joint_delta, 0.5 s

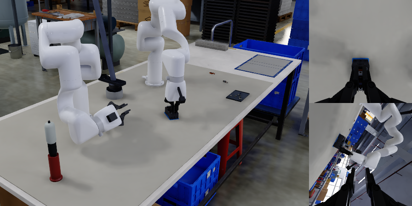R joints -50 31 5 144 53 99 64, 321 -291 118, 14 98 13, -54 -4 84, 22. L joints 45 23 -1 115 1 42 6, 442 -32 68, 0 0 -100, -61 -79 0, 8. Camera 1234 -1352 788, -52 75 -41, 82 58 2

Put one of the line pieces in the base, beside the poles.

L500501500499500499500515
